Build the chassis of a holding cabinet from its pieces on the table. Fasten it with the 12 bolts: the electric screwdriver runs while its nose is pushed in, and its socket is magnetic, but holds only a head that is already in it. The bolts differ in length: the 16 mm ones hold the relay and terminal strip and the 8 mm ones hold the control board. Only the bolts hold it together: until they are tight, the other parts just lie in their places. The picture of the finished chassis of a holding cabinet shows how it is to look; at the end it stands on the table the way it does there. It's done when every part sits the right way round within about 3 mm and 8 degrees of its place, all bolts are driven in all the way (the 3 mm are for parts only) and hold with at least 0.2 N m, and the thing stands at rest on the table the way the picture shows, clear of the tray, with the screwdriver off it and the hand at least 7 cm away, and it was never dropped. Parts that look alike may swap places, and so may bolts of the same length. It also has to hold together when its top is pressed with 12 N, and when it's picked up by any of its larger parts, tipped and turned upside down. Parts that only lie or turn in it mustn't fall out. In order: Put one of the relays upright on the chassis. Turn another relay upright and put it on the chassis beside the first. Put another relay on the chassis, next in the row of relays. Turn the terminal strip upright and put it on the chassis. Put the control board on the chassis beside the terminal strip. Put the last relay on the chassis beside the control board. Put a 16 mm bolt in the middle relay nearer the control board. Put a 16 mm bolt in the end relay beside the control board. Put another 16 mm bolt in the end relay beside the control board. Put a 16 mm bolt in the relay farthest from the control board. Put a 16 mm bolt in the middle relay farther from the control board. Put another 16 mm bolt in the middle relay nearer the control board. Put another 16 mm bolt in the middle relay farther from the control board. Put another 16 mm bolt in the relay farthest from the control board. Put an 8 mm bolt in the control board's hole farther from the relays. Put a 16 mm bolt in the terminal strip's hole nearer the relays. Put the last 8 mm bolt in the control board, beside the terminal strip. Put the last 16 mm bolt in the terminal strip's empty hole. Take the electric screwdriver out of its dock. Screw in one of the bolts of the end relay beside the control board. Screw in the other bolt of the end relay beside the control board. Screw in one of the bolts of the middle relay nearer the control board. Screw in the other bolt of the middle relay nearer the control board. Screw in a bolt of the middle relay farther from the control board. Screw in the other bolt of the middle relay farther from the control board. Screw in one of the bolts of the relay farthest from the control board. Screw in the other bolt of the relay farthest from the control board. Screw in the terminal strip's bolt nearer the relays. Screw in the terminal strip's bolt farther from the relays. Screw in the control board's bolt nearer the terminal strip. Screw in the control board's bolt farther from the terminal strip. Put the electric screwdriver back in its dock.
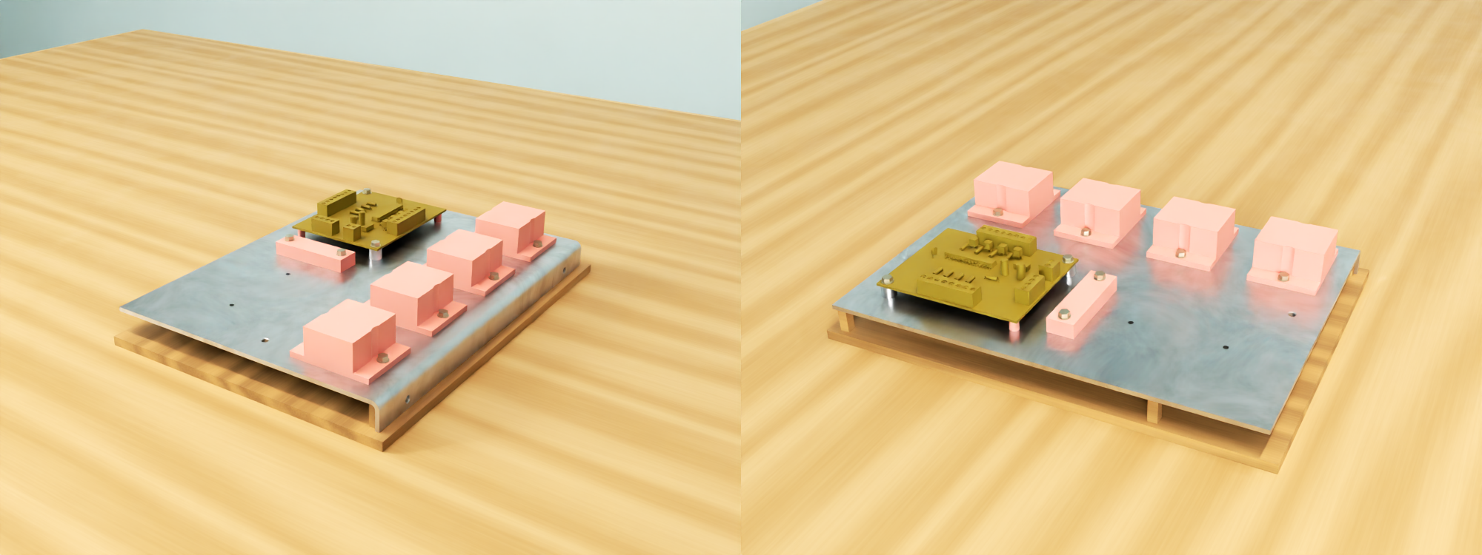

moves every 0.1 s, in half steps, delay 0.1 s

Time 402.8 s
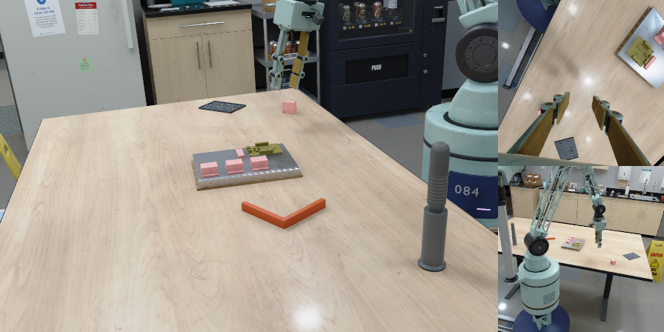C522 R522599660477597504426485435060e595418620

R500498540507460504497
R501500539506462506500
R503500540505462508496
R503504540505462508500
R506504539506462509500
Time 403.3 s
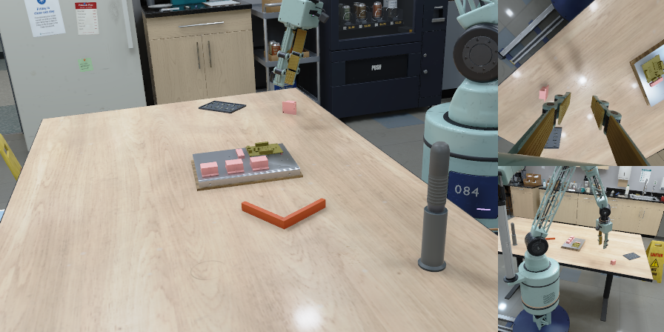C522 R522599669472596499450485414056e595419626

R505506536506462509500
R506506539506462509500
R506508539506464509500
R507512538507464511503
R510512537506462513500
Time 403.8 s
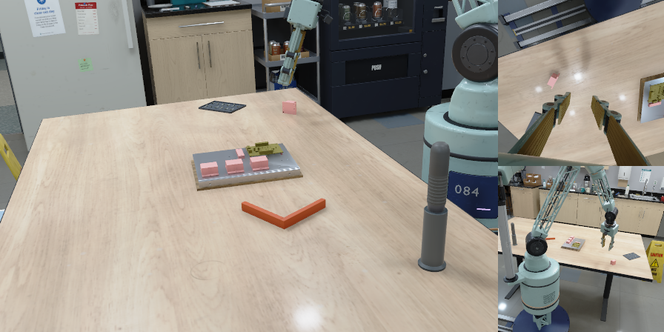C522 R524600679466594494483487402056e596422636

R509514539506462513500
R510516537503464514496
R511518535503464514500
R514520537502464515500
R513520536501464517500
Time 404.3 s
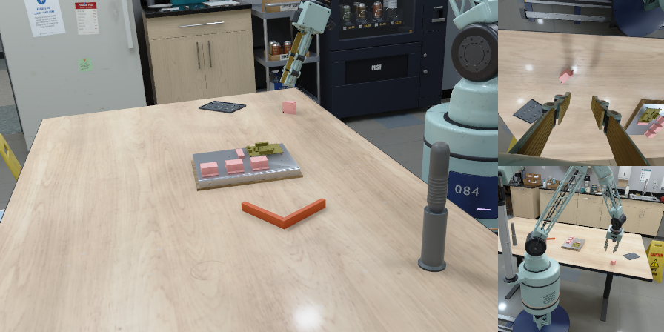C522 R527605689459589483521491403055e597429653

R515522536501466517500
R515524533498466518500
R515526536498466518500
R514528537497466517500
R515526536494466517500
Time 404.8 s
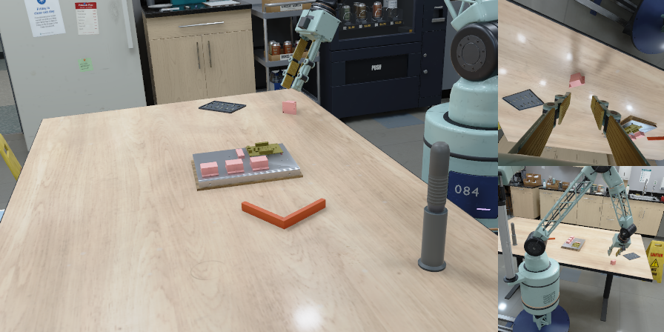C522 R531611698454583468552495414055e597440672

R513526536494466517500
R513528536492466516500
R512528534492466516500
R513532532491468514500
R509536527493474512500
